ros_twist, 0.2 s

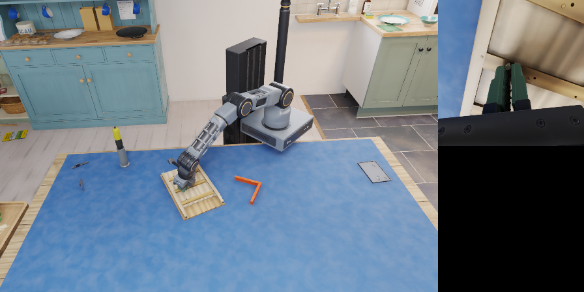R -7 -622 36, -27 -5 -96, -18 98 0, 6. Base. Camera 861 -1249 1085, -56 56 -61, 72 69 -3

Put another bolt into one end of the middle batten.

twist: {linear: {x: 0.005, y: -0.001, z: -0.001}, angular: {x: 0.00, y: 0.00, z: 0.00}}
gripper: {position: 0.021}
cmd_vel: {linear: {x: 0.000, y: 0.000}, angular: {z: 0.00}}
